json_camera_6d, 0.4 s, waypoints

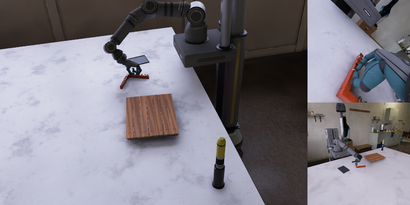R -104 -155 1946, 17 81 57, 96 1 -29, 2, tips 15 28 91, 16 47 92, 6 38 52. Base. Camera 1802, -6 -80 -59
{"arm": {"position": [-0.104, -0.155, 1.946], "rotation": [0.240, -0.592, 0.770, 0.956, 0.006, -0.294], "gripper": 0.002, "thumb": [0.015, 0.028, 0.091], "index": [0.016, 0.047, 0.092], "middle": [0.006, 0.038, 0.052]}, "base": [0.000, 0.000, 0.000]}

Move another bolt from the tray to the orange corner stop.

{"arm": {"position": [-0.103, -0.172, 1.939], "rotation": [0.232, -0.593, 0.771, 0.958, 0.001, -0.287], "gripper": 0.008, "thumb": [0.015, 0.023, 0.092], "index": [0.015, 0.052, 0.092], "middle": [0.006, 0.036, 0.059]}, "base": [0.000, 0.000, 0.000]}
